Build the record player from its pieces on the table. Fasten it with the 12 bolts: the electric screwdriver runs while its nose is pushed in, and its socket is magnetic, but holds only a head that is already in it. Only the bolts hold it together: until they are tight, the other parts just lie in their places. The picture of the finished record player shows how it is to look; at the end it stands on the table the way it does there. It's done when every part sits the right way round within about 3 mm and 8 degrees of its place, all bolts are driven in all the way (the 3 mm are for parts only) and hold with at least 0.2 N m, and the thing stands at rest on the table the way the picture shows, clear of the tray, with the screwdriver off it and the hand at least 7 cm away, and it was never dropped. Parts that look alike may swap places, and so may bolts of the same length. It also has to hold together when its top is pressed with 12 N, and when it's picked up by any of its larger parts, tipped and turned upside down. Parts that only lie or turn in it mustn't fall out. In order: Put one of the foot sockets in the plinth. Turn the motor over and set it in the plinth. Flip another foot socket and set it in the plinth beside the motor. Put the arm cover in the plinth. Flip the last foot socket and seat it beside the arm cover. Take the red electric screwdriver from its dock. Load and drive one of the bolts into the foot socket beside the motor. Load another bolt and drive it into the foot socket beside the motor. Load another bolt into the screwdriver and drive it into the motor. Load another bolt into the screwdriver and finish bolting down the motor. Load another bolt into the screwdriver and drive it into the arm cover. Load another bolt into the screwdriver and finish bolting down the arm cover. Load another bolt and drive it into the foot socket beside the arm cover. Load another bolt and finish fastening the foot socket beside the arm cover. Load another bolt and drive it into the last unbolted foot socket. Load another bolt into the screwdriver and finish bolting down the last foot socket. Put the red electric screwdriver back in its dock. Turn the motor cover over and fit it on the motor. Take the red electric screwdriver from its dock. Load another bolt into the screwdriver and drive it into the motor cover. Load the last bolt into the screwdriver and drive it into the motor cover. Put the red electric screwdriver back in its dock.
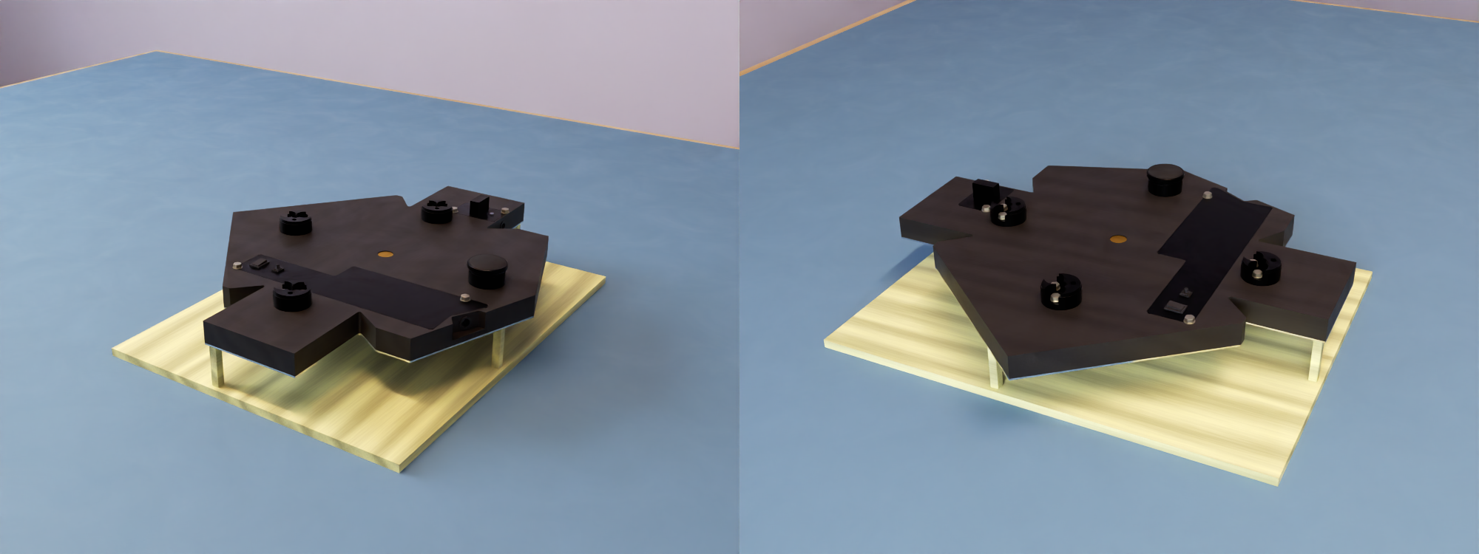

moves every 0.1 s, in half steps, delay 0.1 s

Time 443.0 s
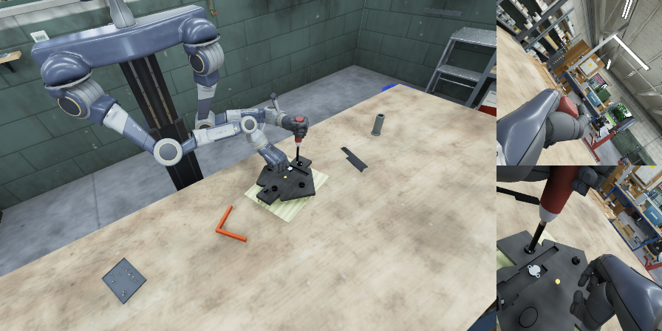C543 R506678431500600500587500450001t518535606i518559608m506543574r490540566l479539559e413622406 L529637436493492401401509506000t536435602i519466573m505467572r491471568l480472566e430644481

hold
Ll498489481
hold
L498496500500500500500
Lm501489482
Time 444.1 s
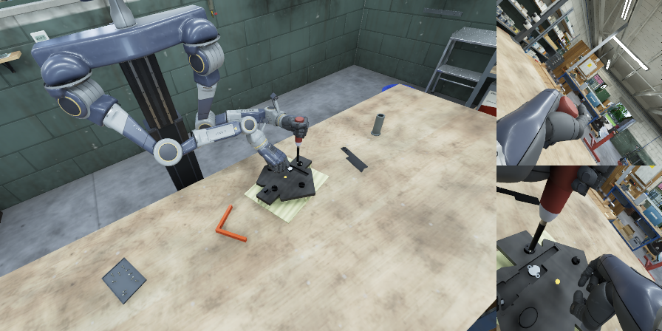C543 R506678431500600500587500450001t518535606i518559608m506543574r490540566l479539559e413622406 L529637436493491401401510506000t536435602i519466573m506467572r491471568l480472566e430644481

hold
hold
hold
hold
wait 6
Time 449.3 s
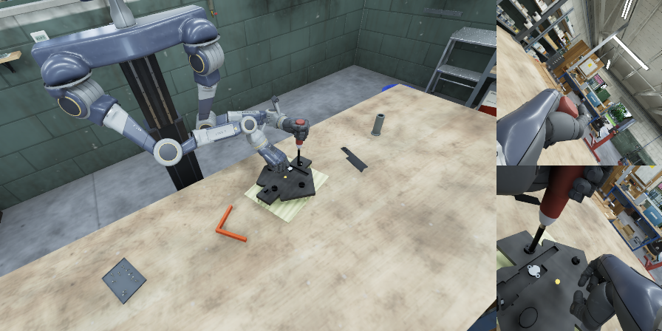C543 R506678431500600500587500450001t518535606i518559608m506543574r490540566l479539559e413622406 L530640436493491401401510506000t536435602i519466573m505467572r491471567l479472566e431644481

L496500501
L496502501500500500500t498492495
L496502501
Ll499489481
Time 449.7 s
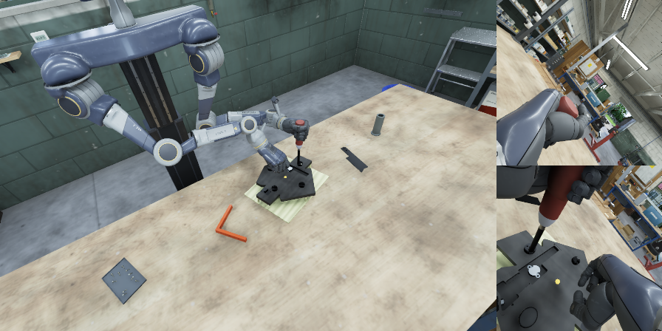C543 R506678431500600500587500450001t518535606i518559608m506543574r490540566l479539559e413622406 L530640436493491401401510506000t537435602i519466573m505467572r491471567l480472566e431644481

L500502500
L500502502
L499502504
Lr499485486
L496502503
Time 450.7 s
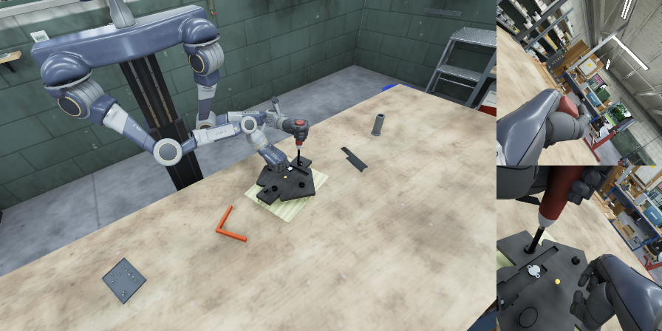C543 R506678431500600500587500450001t518535606i518559608m506543574r490540566l479539559e413622406 L530640436493491401401510506000t537435602i519466573m506467572r492471567l480472566e431644480

L498500502t497492495
Lr498485487
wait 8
Lm499489483
Ll498490481
L496504501r498486486
L496508501498500500500
Lm500489483
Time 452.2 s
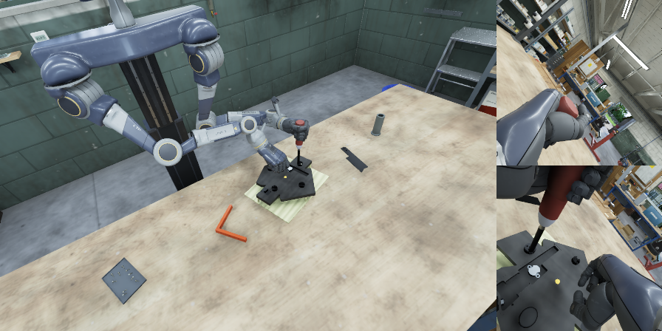C543 R506678431500600500587500450001t518535606i518559608m506543574r490540566l479539559e413622406 L530641436493491401401510506000t537435602i519466573m505467572r491471568l479472566e431644481

L498506500
L498506500498500500500
hold
L498508502l499489481
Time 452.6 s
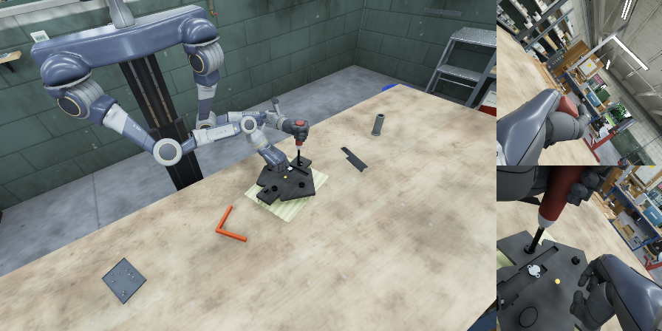C543 R506678431500600500587500450001t518535606i518559608m506543574r490540566l479539559e413622406 L530641436493491401401510506000t537435602i519466573m505467572r491471567l479472566e431644480

L498508502496500501500
Lm500489483
hold
hold
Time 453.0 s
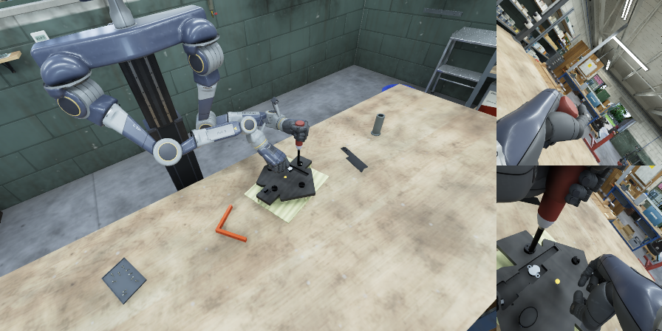C543 R506678431500600500587500450001t518535606i518559608m506543574r490540566l479539559e413622406 L530641436493491401401510506000t537435602i519466573m505467572r491471567l480472566e431644480

hold
Le504502489
L498506500m501489483
hold
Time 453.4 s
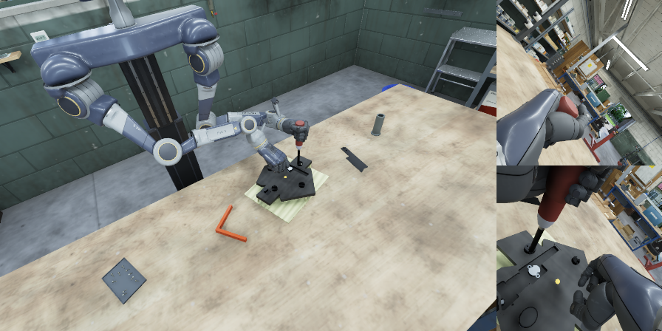C543 R506678431500600500587500450001t518535606i518559608m506543574r490540566l479539559e413622406 L530641436493491401401510506000t537435602i519466573m505467572r491471567l480472566e431644479

hold
L498506500
L498508498
hold
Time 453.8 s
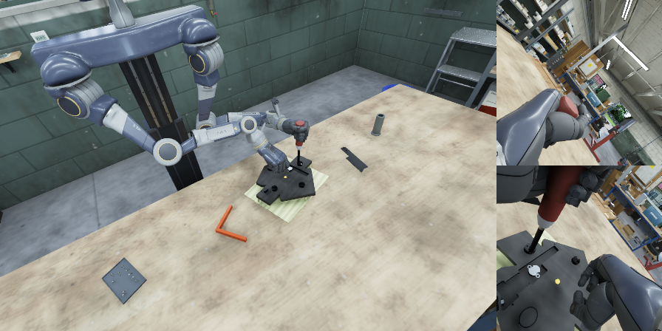C543 R506678431500600500587500450001t518535606i518559608m506543574r490540566l479539559e413622406 L530642436493491401401510506000t537435602i519466573m506467572r491471567l480472566e431644479

L500506500m500489483
L500506502
L499506504
L496506503
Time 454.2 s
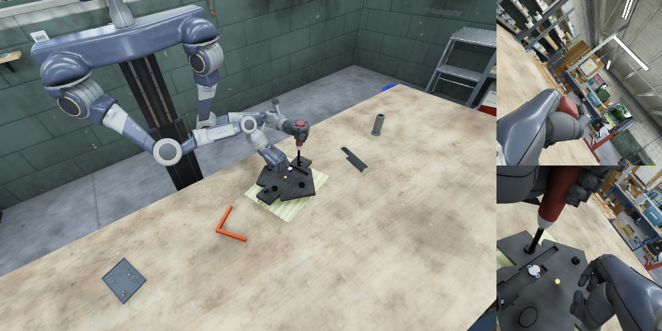C543 R506678431500600500587500450001t518535606i518559608m506543574r490540566l479539559e413622406 L530642436493491401401510506000t537435602i519466573m506467572r491471567l480472566e431644479

L496508503
L496508503
L496508501
hold
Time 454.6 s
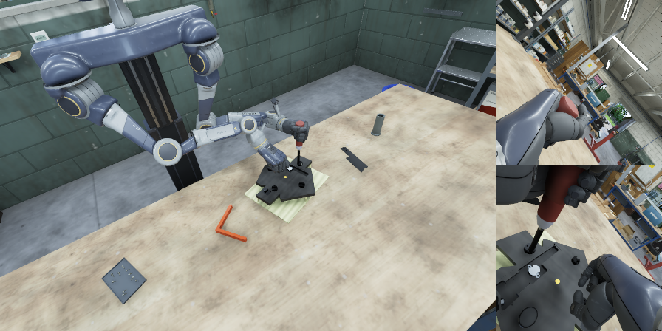C543 R506678431500600500587500450001t518535606i518559608m506543574r490540566l479539559e413622406 L530642436493491401401510506000t537435602i519466573m506467572r491471567l480472566e431644479

hold
L498508498r499485487
hold
L498506500
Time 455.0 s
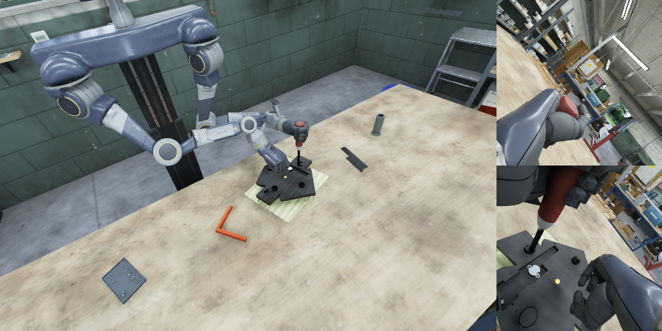C543 R506678431500600500587500450001t518535606i518559608m506543574r490540566l479539559e413622406 L530642436493491401401510506000t537435602i519466573m506467572r492471568l480472566e431644479

L498506502m499489483
hold
Lt496492495
hold
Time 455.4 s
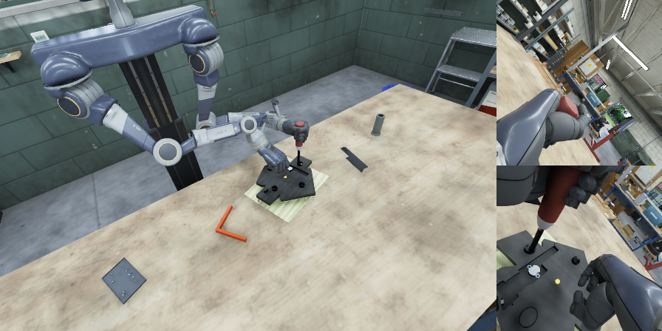C543 R506678431500600500587500450001t518535606i518559608m506543574r490540566l479539559e413622406 L530642436493491401401510506000t536435602i519466573m505467572r492471568l480472566e431644479

Lm500489483
hold
Lr498486486
hold
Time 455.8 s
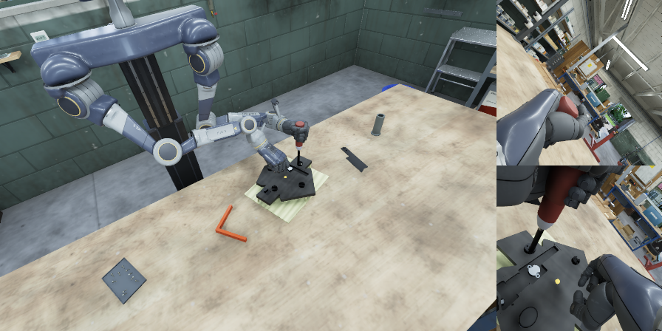C543 R506678431500600500587500450001t518535606i518559608m506543574r490540566l479539559e413622406 L530642436493491401401510506000t536435602i519466573m505467572r492471568l480472566e431644479

Lt497492495
L498506500
hold
hold
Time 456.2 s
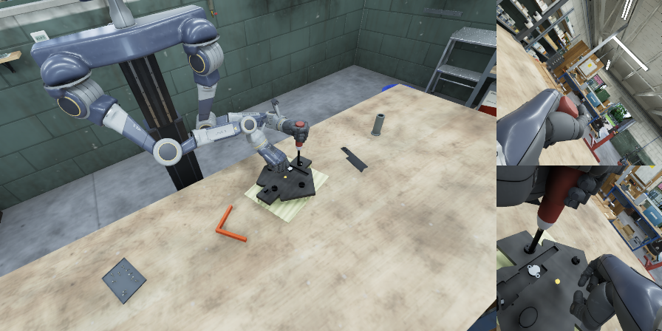C543 R506678431500600500587500450001t518535606i518559608m506543574r490540566l479539559e413622406 L530642436493491401401510506000t536435602i519466573m505467572r491471567l480472566e431644479

L498506502
Lt498492495
hold
L498506500m501489483
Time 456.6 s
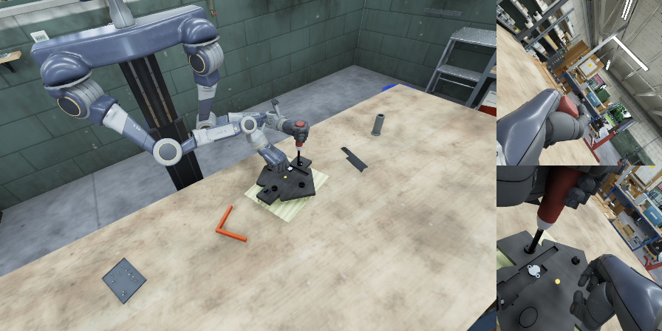C543 R506678431500600500587500450001t518535606i518559608m506543574r490540566l479539559e413622406 L530642436494490401401510505000t536435602i519465573m505466572r491471567l480471566e431644479

Li503492481
hold
Ll498490481
Lm500489483r498485487
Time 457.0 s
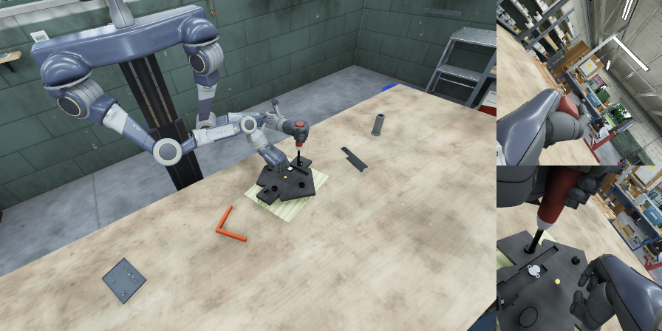C543 R506678431500600500587500450001t518535606i518559608m506543574r490540566l479539559e413622406 L530642436493491401401510506000t537435602i520466573m506467572r491471567l480472566e431644479

hold
hold
L498508500
Ll499489481
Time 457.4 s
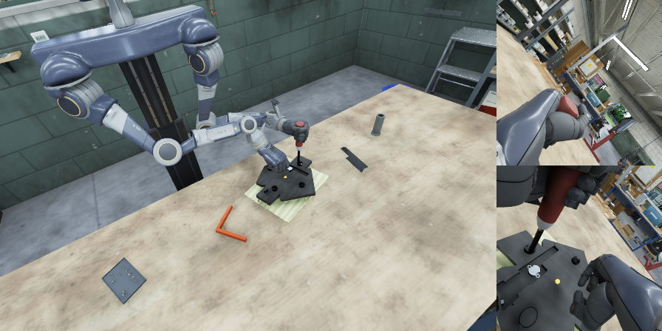C543 R506678431500600500587500450001t518535606i518559608m506543574r490540566l479539559e413622406 L530642436493491401401510506000t537435602i520466573m506467572r491471567l480472566e431644479

hold
hold
hold
hold
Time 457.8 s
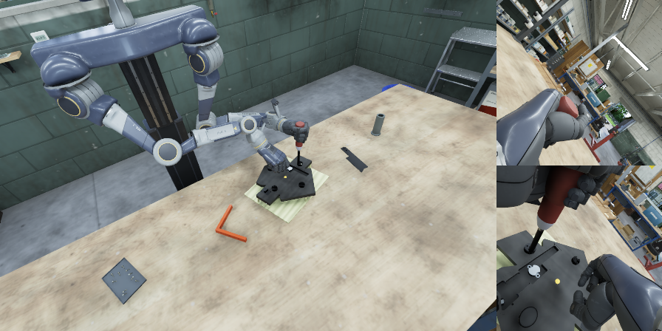C543 R506678431500600500587500450001t518535606i518559608m506543574r490540566l479539559e413622406 L530642436493491401401510506000t537435602i520466573m506467572r491471567l480472566e431644479

hold
hold
hold
Li502492481
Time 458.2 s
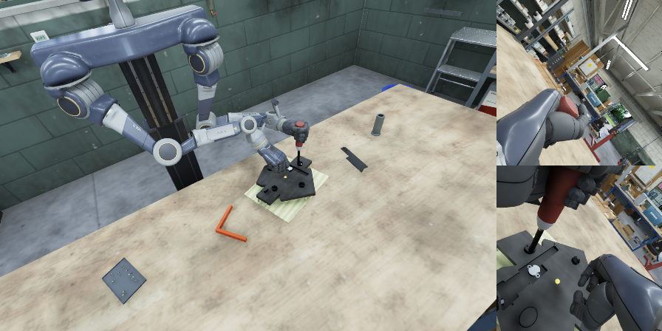C543 R506678431500600500587500450001t518535606i518559608m506543574r490540566l479539559e413622406 L530642436493491401401510506000t537435602i520466573m506467572r491471567l480472566e431644479

hold
hold
hold
Lm499489482
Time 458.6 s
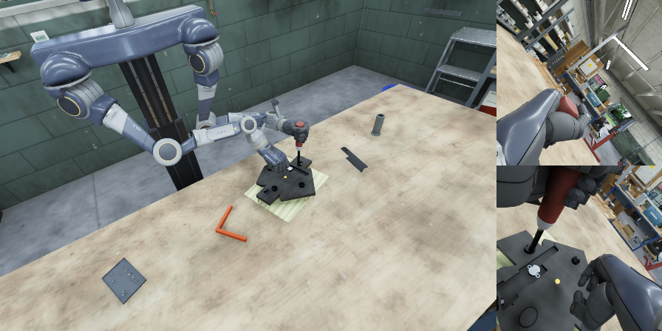C543 R506678431500600500587500450001t518535606i518559608m506543574r490540566l479539559e413622406 L530642436493491401401510506000t537435602i520466573m506467572r491471567l480472566e431644479

hold
hold
hold
hold
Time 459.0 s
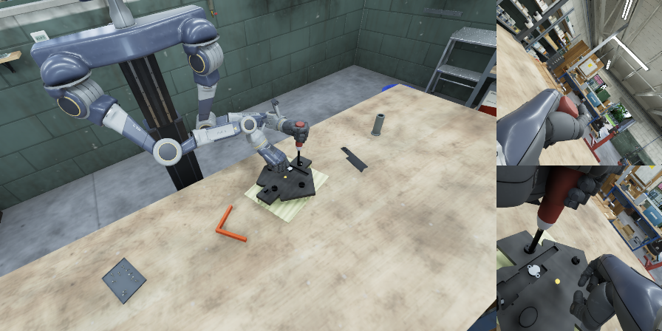C543 R506678431500600500587500450001t518535606i518559608m506543574r490540566l479539559e413622406 L530642436493491401401510506000t537435602i520466573m505467572r491471567l480472566e431644479

R493500497t500497500i500502500
R482500490500504500500 Lm500489482
R469500482500508498500
R451500471500514498500
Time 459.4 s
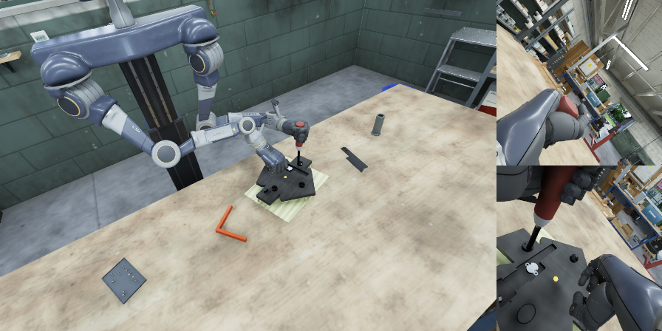C543 R502678429500600500585500448004t518533606i518561608m506544574r490540566l479539559e410625404 L530642436493491401401510506000t537435602i520466573m505467572r491471567l480472566e431644479

R437500457499522496500
R425500446497526496500
R417500442497528496500e428540476
R414500440497530496500 L498506502t497493496
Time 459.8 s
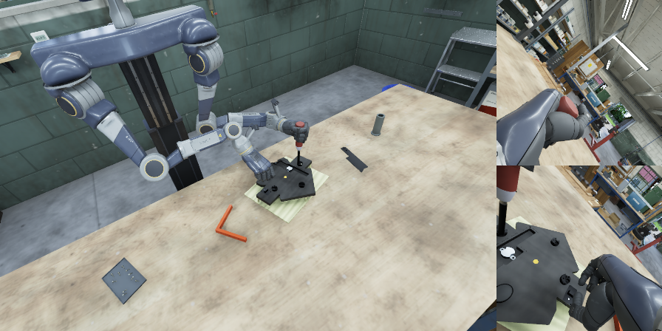C543 R487678417504600499574496433005t518533606i518561608m506544574r490540566l479539559e395634399 L530642436493491401401510506000t537435602i520466573m505467572r491471567l480472566e431644479

R414500440498530498500
R415500442498530498500 L498508502m501489482
R415500444497530496500
R415502446497530496500
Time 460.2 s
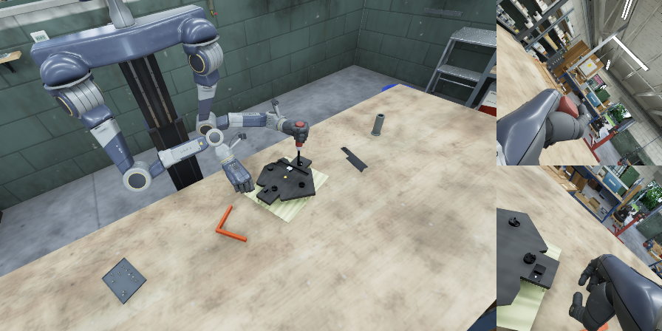C543 R468678404506600497557494418005t518533606i518561608m506544574r490540566l479539559e377642400 L530642436493491401401510506000t537435602i520466573m506467572r491471567l480472566e431644479

R415504444498530498500
R415504442498528498500
R414502440495528497500 Lm500489482
R414500438495530497500
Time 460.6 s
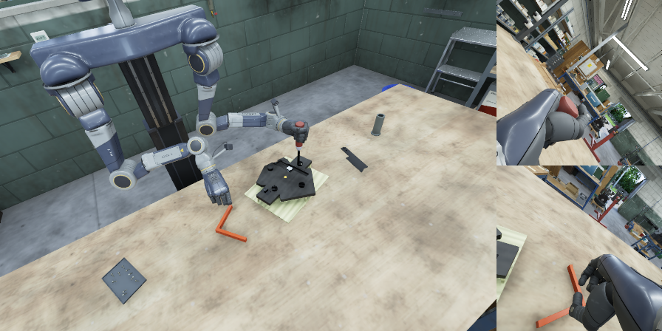C543 R450679391508599494537491408005t518533606i518561608m506544574r490540566l479539559e358646413 L530642436493491401401510506000t537435602i520466573m506467572r491471567l480472566e431644479

R416498440497530496500
R419498441497530496500
R419500441497530496500
R418500439496530499500e480486572
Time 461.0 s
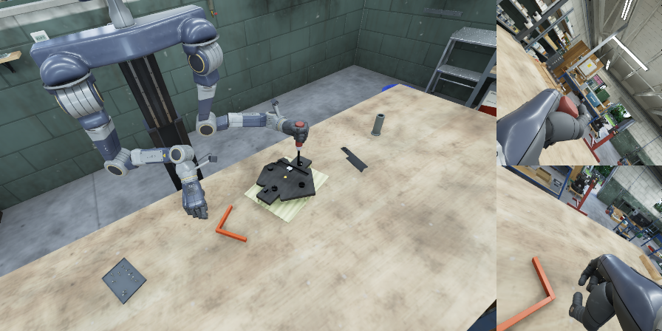C543 R431678377510599491515490402005t518533606i518561608m506544574r490540566l479539559e348645431 L530642436493491401401511506000t537435602i520466573m506467572r491471567l480472566e431644479

R416500440496530499500 L500510500r498486486
R412498440497530496500
R410498440497528496500
R413500442497528496500
